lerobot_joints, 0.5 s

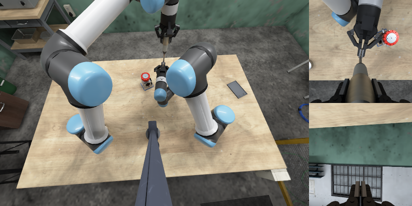R joints 45 38 129 244 144 11, 467 -104 185, 98 -17 -13, 17 98 0, 2. L joints 40 25 56 81 91 40, 491 -109 371, 1 0 -100, 0 100 0, 37. Camera -103 -4 839, 38 -2 -92, -6 -100 0
{"right_j1.pos": 44.7, "right_j2.pos": 37.8, "right_j3.pos": 129.0, "right_j4.pos": 244.0, "right_j5.pos": 144.3, "right_j6.pos": 10.5, "right_grip.pos": 2, "left_j1.pos": 39.7, "left_j2.pos": 25.0, "left_j3.pos": 55.8, "left_j4.pos": 81.3, "left_j5.pos": 90.7, "left_j6.pos": 39.5, "left_grip.pos": 44}

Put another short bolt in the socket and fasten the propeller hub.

{"right_j1.pos": 44.7, "right_j2.pos": 37.8, "right_j3.pos": 129.0, "right_j4.pos": 244.0, "right_j5.pos": 144.3, "right_j6.pos": 10.5, "right_grip.pos": 26, "left_j1.pos": 39.6, "left_j2.pos": 25.3, "left_j3.pos": 55.4, "left_j4.pos": 80.8, "left_j5.pos": 90.3, "left_j6.pos": 39.4, "left_grip.pos": 33}
